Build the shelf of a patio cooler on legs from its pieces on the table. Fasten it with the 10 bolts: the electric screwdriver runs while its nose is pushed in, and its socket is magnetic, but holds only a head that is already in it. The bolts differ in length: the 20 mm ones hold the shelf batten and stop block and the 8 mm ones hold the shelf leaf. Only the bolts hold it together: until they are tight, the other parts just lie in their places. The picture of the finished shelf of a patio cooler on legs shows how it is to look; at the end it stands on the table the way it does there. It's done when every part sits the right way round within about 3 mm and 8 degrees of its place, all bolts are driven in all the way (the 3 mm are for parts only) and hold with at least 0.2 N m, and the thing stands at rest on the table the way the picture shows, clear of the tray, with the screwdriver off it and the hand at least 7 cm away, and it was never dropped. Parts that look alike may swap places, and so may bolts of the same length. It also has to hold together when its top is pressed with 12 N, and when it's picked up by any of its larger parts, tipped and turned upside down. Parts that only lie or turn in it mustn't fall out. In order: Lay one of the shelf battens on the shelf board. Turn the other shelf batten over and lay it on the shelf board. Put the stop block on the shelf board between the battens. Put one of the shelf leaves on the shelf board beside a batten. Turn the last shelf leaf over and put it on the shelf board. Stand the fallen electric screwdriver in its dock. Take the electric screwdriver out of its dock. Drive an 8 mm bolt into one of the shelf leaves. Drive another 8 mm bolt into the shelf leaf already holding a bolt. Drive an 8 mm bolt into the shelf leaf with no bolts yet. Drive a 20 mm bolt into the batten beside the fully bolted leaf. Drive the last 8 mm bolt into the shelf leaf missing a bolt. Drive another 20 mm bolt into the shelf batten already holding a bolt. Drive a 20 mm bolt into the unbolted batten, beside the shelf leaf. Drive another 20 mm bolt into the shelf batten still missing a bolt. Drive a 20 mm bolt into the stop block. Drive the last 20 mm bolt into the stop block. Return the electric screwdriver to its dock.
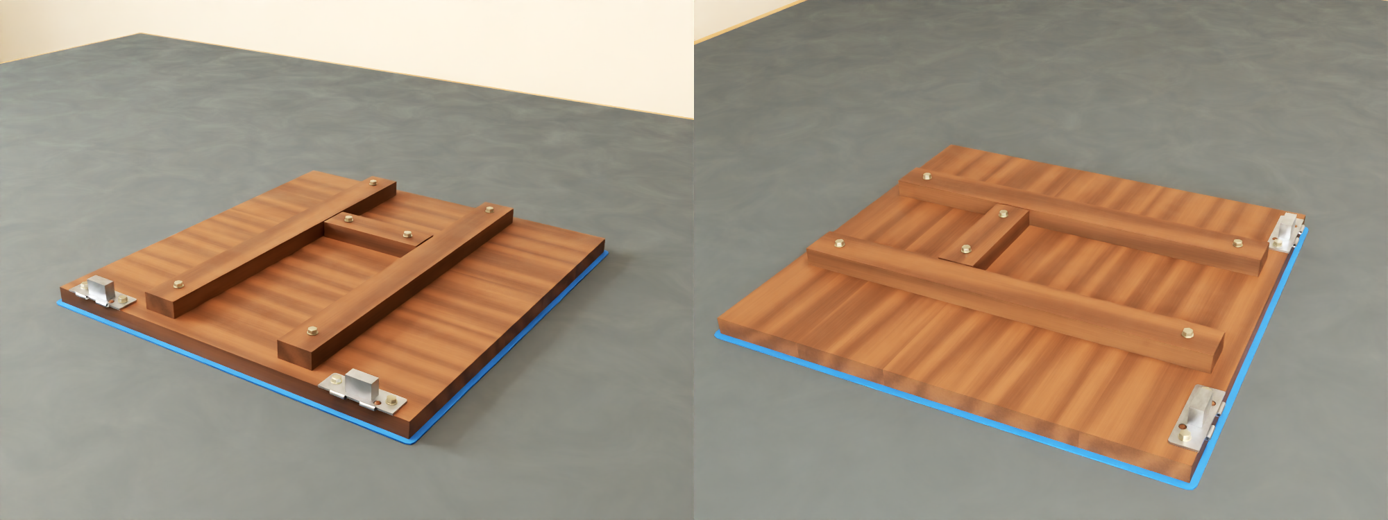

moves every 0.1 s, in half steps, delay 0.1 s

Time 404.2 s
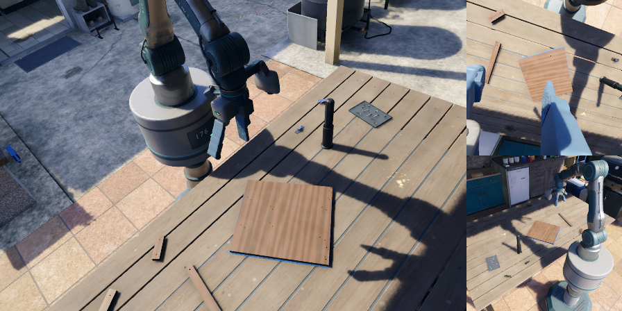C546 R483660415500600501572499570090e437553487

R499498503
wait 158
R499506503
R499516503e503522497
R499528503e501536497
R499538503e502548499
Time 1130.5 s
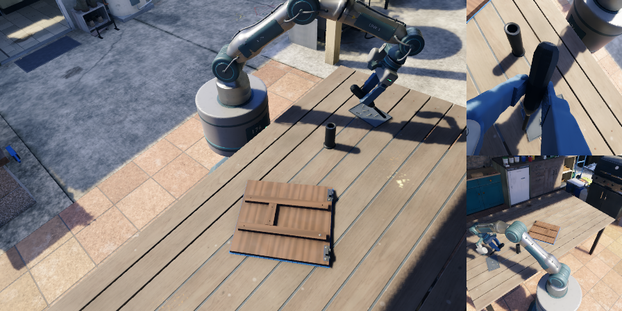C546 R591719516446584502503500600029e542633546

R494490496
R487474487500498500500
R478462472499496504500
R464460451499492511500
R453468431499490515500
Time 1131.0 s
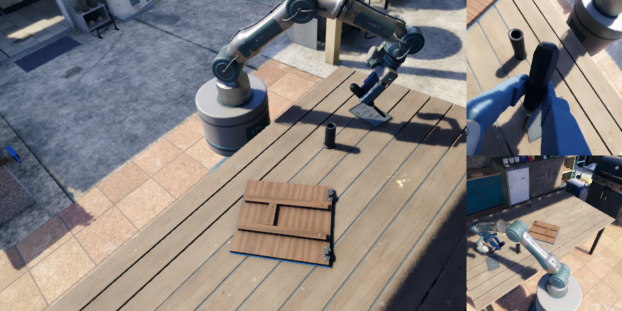C546 R589716513445583501501500600029e540631545

R446474417498486520500
R444476411497484522500
R445478413498484524500
R443480414498484524500
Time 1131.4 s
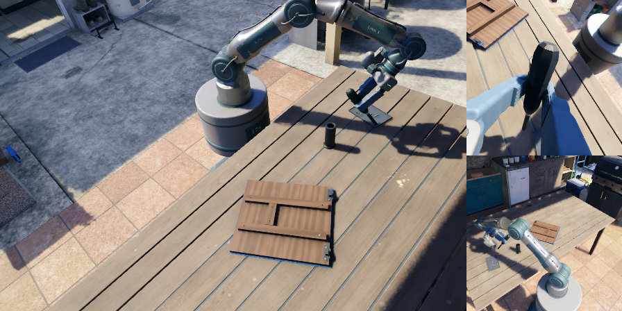C546 R579710497435576495492500600029e539633539

R443482412495482523500
R443480412494482521500
R445480413493482523500
R447482412493484523500
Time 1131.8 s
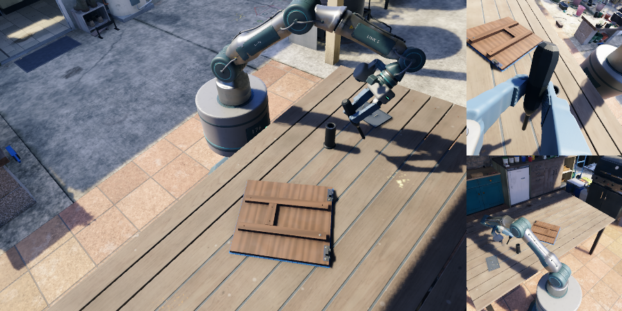C546 R568707479425564485481499598029e538635533

R449486412493482523500
R446488411493482522500
R444490411493482522500
R443490412490484520500
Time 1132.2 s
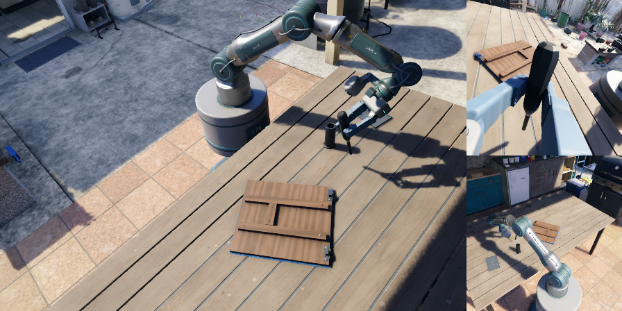C546 R558705460418551474469499595029e536638527

R445490413490482520500
R448492416492482520500
R453496425491486518500
R462504439492488513500
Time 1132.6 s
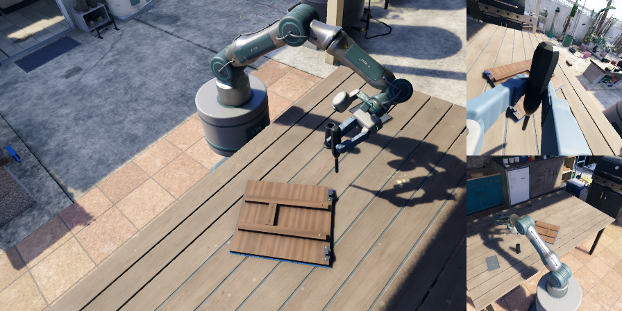C546 R546703442415537461458499591029e533639520

R473514458
R486516477499496503500
R494510494
R498502501
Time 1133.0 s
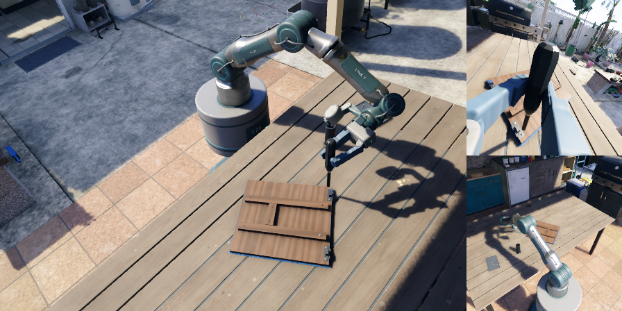C546 R540706432415530456454499589029e532642516

hold
hold
hold
hold
hold
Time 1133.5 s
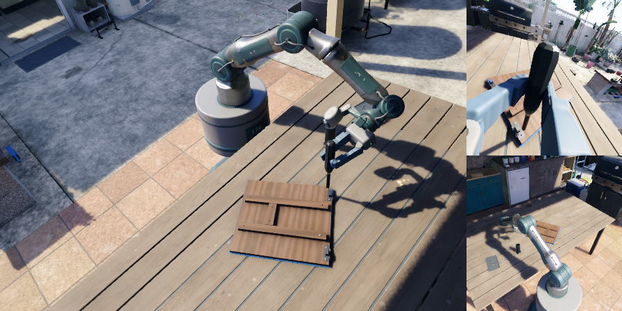C546 R540707432415530456453499588029e532642516

hold
hold
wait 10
R501498502
R505502503
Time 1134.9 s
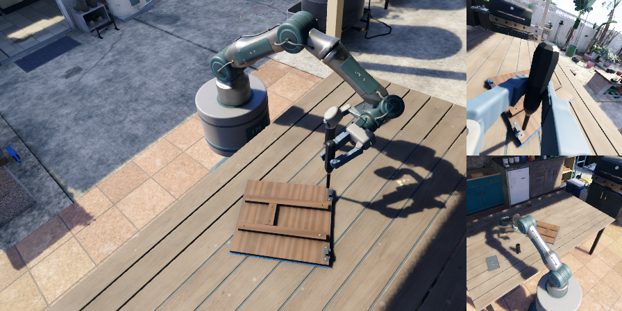C546 R540707432416530456453499588029e532642516

R506504504
R506506504
R506506504
R506506504
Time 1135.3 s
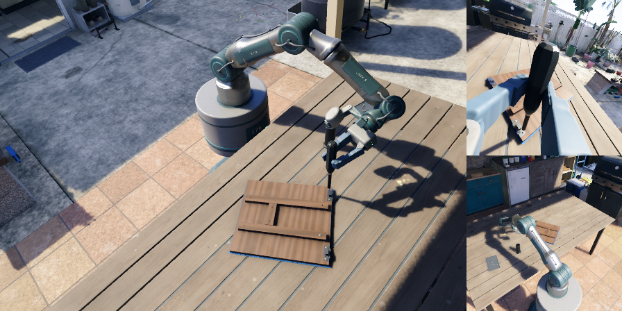C546 R542708432416530456453499588029e533643516

R503504503
R498504501
R497502499
R496502501
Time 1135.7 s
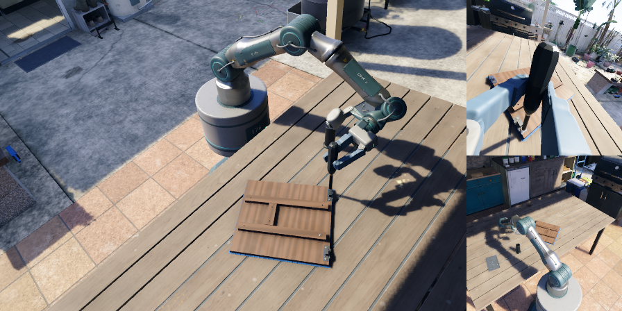C546 R543710433416530456453499588029e534644516

R498502501
R499504503
R498504501
R498504501
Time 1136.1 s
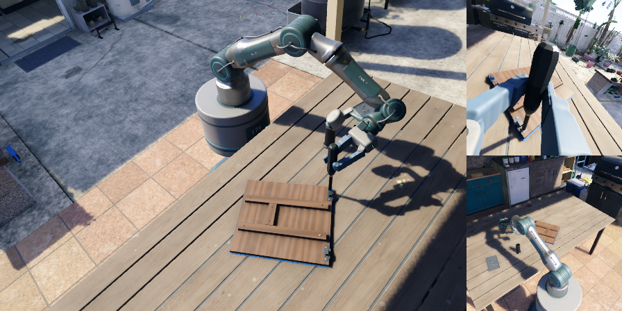C546 R543711432415530456453499588029e534645515

R499496503
hold
R498496501
hold
